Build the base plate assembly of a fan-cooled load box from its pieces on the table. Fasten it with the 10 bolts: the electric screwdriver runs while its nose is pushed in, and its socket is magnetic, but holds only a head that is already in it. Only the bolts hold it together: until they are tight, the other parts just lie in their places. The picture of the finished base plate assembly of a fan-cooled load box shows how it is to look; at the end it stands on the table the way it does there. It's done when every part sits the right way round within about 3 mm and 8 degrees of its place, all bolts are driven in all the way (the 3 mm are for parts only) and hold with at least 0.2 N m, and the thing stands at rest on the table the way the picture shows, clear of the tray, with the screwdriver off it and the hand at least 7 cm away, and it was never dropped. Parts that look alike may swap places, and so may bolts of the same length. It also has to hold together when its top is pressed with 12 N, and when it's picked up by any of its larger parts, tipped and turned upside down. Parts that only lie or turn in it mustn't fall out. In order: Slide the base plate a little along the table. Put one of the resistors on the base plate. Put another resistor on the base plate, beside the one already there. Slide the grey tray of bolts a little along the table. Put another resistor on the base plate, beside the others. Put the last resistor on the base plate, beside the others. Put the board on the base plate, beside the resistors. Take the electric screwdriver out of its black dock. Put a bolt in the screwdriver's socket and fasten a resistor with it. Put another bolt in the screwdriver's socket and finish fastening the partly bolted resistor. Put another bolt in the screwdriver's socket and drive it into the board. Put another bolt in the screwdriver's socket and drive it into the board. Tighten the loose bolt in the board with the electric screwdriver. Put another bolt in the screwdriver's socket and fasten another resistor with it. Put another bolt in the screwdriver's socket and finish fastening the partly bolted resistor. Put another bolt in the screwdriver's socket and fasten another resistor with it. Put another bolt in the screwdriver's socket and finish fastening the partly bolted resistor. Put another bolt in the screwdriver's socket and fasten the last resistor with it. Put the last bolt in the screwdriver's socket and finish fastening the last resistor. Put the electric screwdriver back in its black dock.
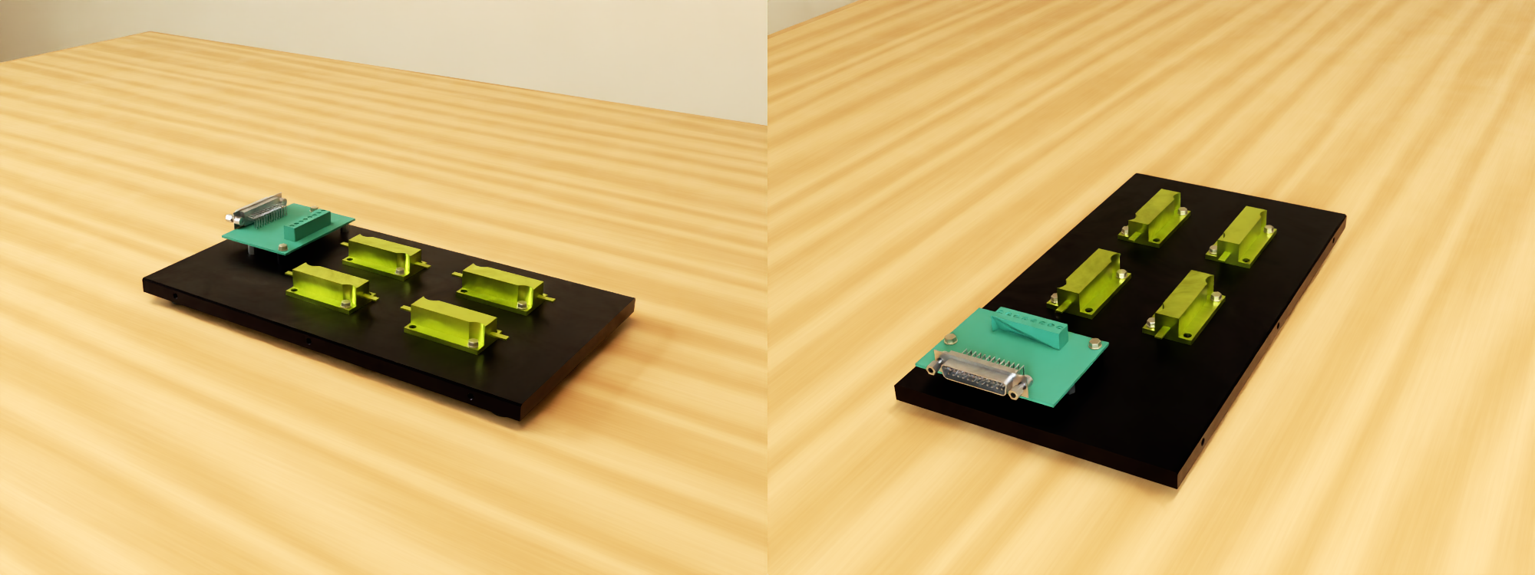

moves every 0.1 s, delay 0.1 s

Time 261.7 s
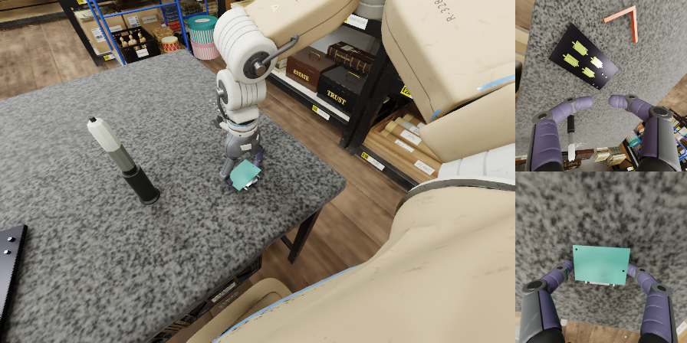C552 R491609334497600497569504572074t500450646i500540646e541512340 L374539246479594527411470535020t500518630i500482631e394486175 E463552

Rt500507500i500493500
Rt500505500i500494500
Rt500505500i500494500
Rt500506499i500493499
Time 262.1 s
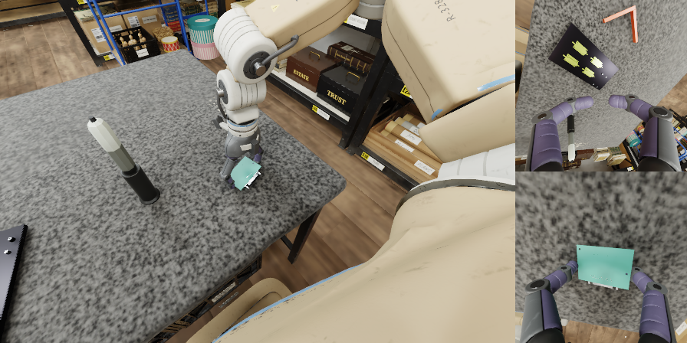C552 R491609334497600497569504572060t500457646i500534646e541512340 L374539246479594527411470535020t500518630i500482631e394486175 E463552

Ri500495499
Rt500505500i500496500
Ri500499500
R501497499i500502500
